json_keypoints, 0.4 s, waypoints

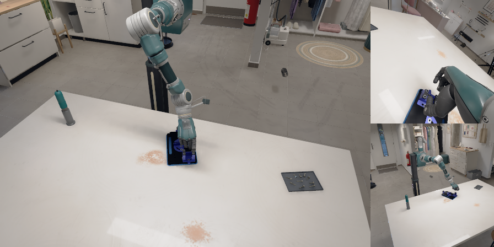R 342 -596 96, 14 5 -99, 39 -92 0, 23, tips 17 21 107, 17 73 108, 6 43 74, -10 40 66, -21 39 59. Base. Camera 546 -1306 886, -24 71 -66, 95 32 0
{"arm": {"points": [326.0, -602.9, 215.0, 333.9, -576.7, 96.2, 350.7, -616.1, 96.4], "thumb": [16.8, 20.5, 106.6], "index": [16.7, 73.3, 108.3], "middle": [6.2, 43.2, 73.8], "ring": [-9.8, 40.3, 65.9], "little": [-21.4, 39.1, 59.5]}, "base": [0.0, 0.0, 0.000]}

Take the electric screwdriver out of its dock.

{"arm": {"points": [324.9, -603.4, 251.2, 332.1, -577.1, 132.4, 348.6, -616.6, 132.4], "thumb": [16.7, 21.0, 106.6], "index": [16.7, 72.5, 108.2], "middle": [6.2, 43.2, 73.9], "ring": [-9.9, 41.0, 65.1], "little": [-21.4, 39.1, 59.3]}, "base": [0.6, 0.0, 0.000]}
